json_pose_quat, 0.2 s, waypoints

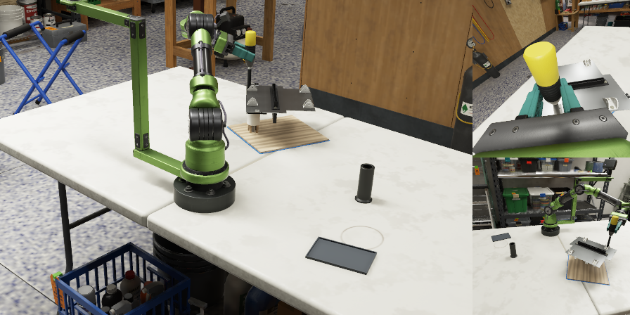R 490 253 1012, 60 -70 -39, -76 -65 0, 35. Camera -1131 -1054 1618, 69 58 -43, 65 -76 3
{"arm": {"position": [0.490, 0.253, 1.012], "rotation": [0.231, 0.758, -0.350, 0.500], "gripper": 0.035}}

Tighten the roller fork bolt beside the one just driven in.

{"arm": {"position": [0.489, 0.253, 1.005], "rotation": [0.229, 0.761, -0.351, 0.494], "gripper": 0.025}}
